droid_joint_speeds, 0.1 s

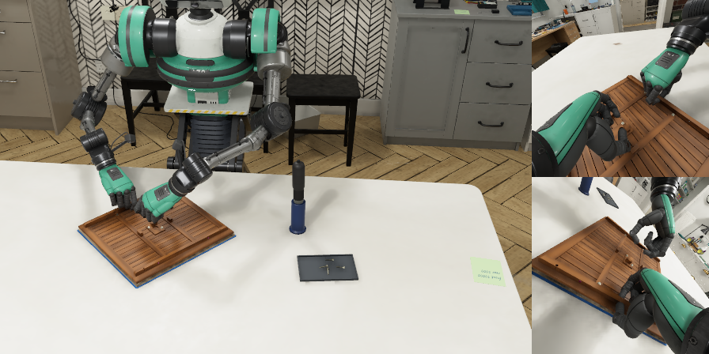R joints 12 36 -16 112 52 -65 -20, 465 -166 15, 3 6 -100, 70 71 6, 0, tips 17 34 106, 19 55 108, 6 45 63, -10 43 56, -22 42 51. L joints 61 7 -47 57 77 -73 -22, 546 -63 66, -39 -20 -90, -49 87 3, 12, tips 17 -28 107, 18 -66 108, 6 -44 74, -10 -40 66, -21 -39 60. Torso joints 232. Base. Camera 1858 356 1027, -84 -7 -53, -8 100 0

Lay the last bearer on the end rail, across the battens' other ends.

[0.00, -0.01, -0.01, 0.00, -0.01, 0.01, 0.00, 1.00, 0.000, 0.000, 0.000, 0.000, 0.000, 0.000, 0.000, 0.000, 0.000, 0.000, 0.000, 0.000, 0.000, 0.000, 0.000, 0.00, 0.01, 0.00, 0.02, 0.00, 0.00, 0.01, 0.87, 0.000, 0.000, 0.000, 0.000, 0.000, 0.000, 0.000, 0.000, 0.000, 0.000, 0.000, 0.000, 0.000, 0.000, 0.000, 0.000, 0.000, 0.000, 0.00]
